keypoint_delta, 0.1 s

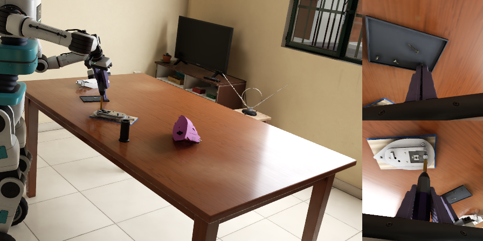R -325 569 2099, 19 89 42, -91 0 42, 29. L -354 708 2330, 30 93 -23, 61 0 79, 2. Base. Camera 726, 4 32 95, 99 -12 0

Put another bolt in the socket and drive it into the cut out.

R500500501491500504509500496 L500500500497500496502500504 B500500500
